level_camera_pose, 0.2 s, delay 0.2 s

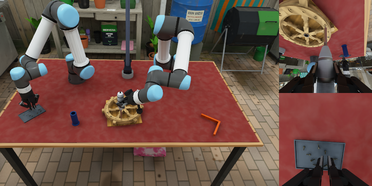R -686 952 930, -1 100 1, 61 0 79, 10. L -75 792 833, -63 64 43, -57 -1 -82, 37. Camera 1001, 2 65 76, 100 -4 0
R329738483499600501561500579010 L481698458437564543443499418037

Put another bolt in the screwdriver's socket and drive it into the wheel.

R328742483500600500559500581010 L482699458436564543443499418027
